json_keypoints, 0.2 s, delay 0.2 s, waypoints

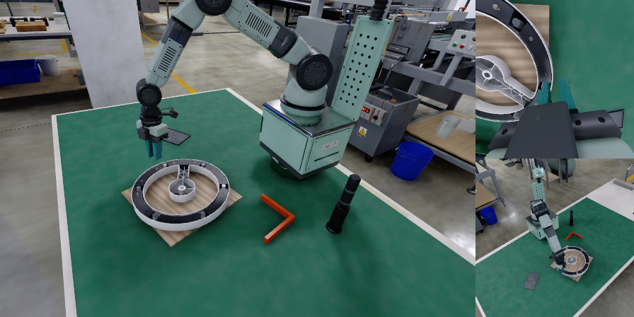R 494 -197 82, 5 4 -100, 46 -89 -1, 20. Camera 659 572 616, -45 -68 -58, -85 52 6
{"arm": {"points": [487.7, -201.4, 201.4, 484.9, -179.0, 81.8, 503.6, -214.6, 81.5]}}

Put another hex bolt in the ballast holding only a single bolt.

{"arm": {"points": [480.7, -228.1, 199.2, 460.5, -215.8, 80.1, 478.2, -249.7, 79.7]}}
